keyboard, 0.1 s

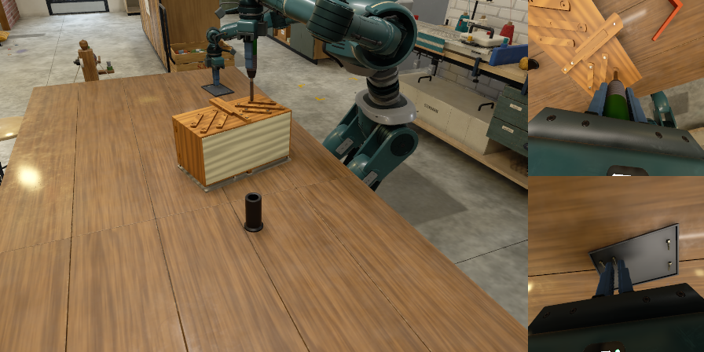R -219 587 1751, 0 100 0, 47 0 -88, 9. L -37 319 1129, -1 100 0, 23 0 97, 31. Base. Camera 1373, 0 53 85, 100 0 0

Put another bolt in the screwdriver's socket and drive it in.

L> x30
